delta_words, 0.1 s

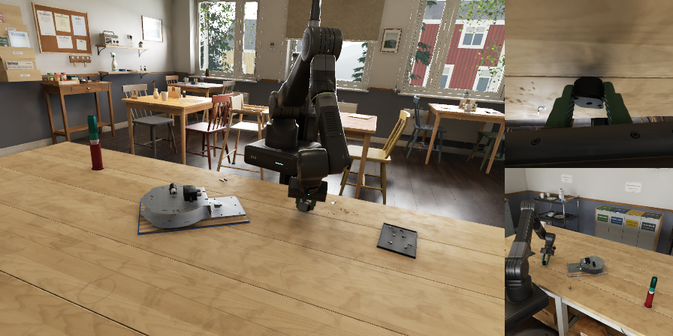R 195 436 884, 11 82 56, -98 0 20, 34. Base. Camera 1227, 2 34 94, 100 -5 0

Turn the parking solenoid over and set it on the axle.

R left 6 up 11 near 2 tipnear 3 cw 3 tipleft 5 close 34
